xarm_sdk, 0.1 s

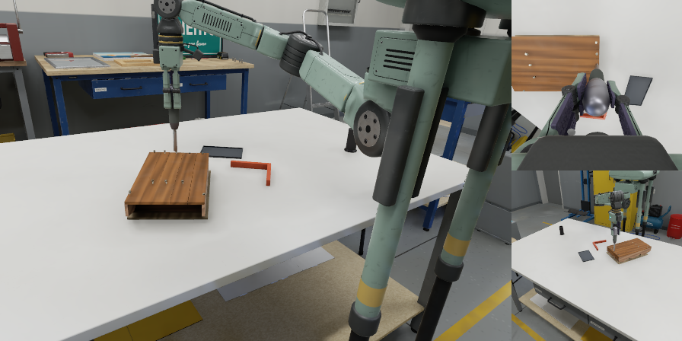R 781 224 227, 0 0 -100, 87 -49 0, 33. Base. Camera -174 598 460, 75 -53 -40, -56 -83 5
arm.set_servo_cartesian([780.9, 223.6, 226.7, 179.8, 0.1, 61.0])
arm.set_gripper_position(235)
base.move(0.0, 0.0, 0.0)

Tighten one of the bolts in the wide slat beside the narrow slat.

arm.set_servo_cartesian([780.9, 223.6, 224.4, 179.8, 0.2, 61.0])
arm.set_gripper_position(106)
base.move(0.0, 0.2, 0.0)
